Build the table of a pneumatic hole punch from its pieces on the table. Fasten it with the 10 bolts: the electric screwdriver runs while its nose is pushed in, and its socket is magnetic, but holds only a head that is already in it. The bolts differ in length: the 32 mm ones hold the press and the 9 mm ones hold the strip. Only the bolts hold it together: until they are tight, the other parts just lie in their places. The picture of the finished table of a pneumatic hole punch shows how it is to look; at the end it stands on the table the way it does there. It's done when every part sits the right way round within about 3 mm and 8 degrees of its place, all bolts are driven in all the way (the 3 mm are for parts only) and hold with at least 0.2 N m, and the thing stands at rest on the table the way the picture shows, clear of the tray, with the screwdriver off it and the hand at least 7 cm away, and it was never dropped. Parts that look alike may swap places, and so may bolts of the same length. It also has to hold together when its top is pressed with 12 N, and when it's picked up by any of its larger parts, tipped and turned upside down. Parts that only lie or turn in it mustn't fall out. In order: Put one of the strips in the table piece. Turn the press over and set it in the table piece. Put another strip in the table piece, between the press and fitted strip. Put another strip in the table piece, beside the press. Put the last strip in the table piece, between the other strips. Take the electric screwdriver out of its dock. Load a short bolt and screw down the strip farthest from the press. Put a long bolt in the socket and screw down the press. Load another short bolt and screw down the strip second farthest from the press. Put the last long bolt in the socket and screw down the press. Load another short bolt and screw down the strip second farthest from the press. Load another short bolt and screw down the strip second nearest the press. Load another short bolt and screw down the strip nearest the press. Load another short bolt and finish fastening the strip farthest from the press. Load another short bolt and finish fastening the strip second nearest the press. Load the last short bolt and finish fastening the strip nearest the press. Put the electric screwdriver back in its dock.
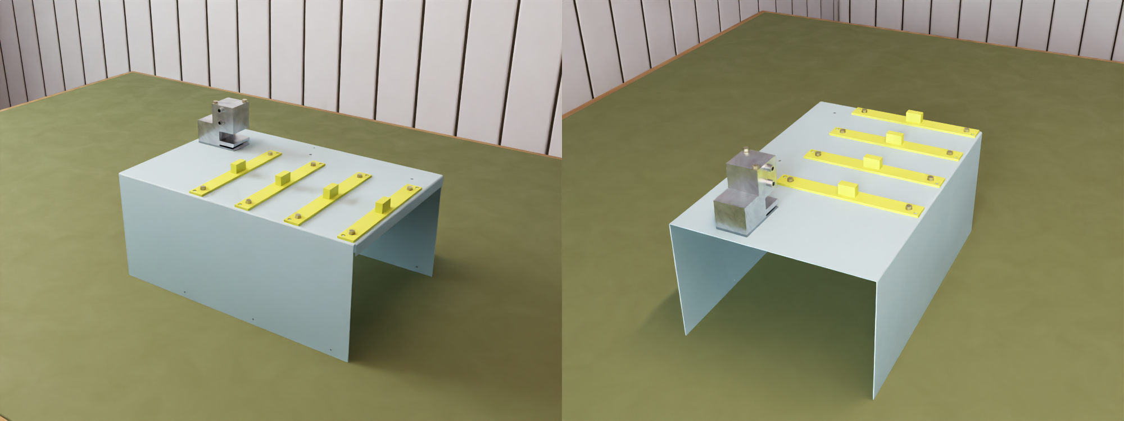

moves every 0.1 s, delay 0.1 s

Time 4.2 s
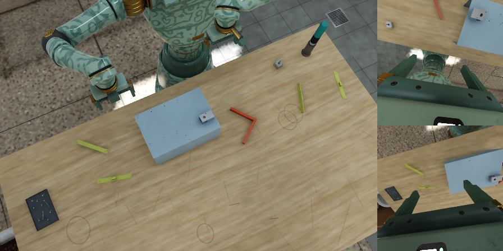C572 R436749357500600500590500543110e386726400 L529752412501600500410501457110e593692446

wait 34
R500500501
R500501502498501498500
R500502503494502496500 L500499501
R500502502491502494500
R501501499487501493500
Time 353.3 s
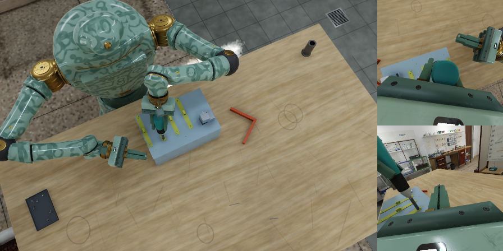C572 R458786315599503483483500401002e336761318 L472772339498587451400502508033e533752396

hold
hold
hold
hold
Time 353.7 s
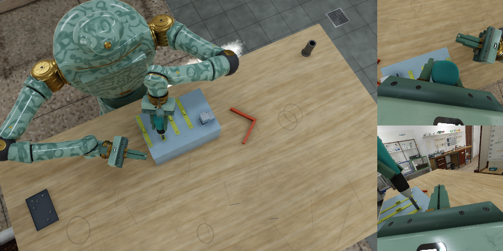C572 R458786315599503483483500401002e336761318 L472772339497587451400502508033e533752396

hold
hold
hold
hold
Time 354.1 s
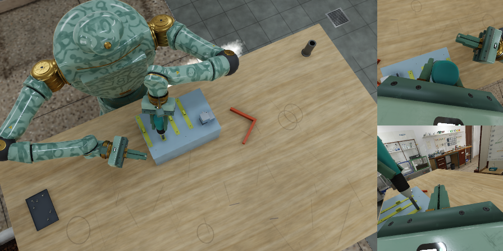C572 R458786315599503483483500401002e336761318 L472772339497587451400502508033e533752396

hold
hold
hold
hold
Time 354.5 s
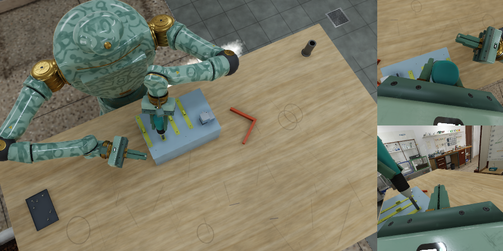C572 R458786315599503483483500401002e336761318 L472772339498587451400502508033e533752396

hold
hold
hold
hold
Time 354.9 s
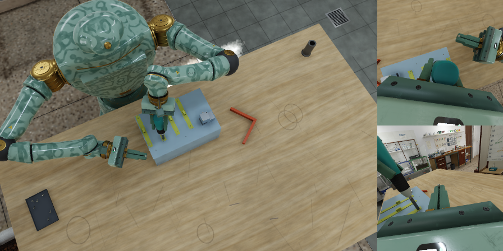C572 R458786315599503483483500401002e336761318 L472772339497587451400502508033e533751396

hold
hold
hold
hold
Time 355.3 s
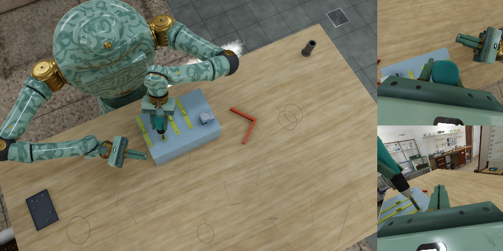C572 R459786315599503483483500401002e336761318 L472772339497587451400502508033e533752396

hold
hold
hold
hold
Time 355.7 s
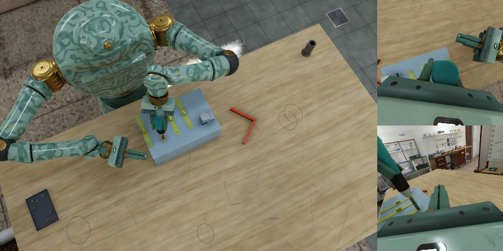C572 R458786315599503483483500401002e336761318 L472772339498587451400502508033e533751396

hold
hold
hold
hold
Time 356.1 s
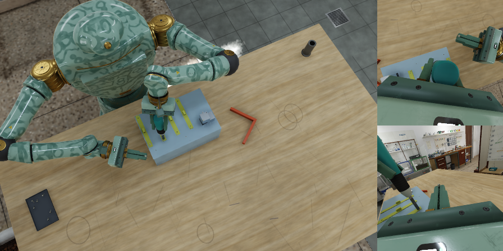C572 R458786315599503483483500401002e336761318 L472772339498587451400502508033e533752396

hold
hold
hold
hold
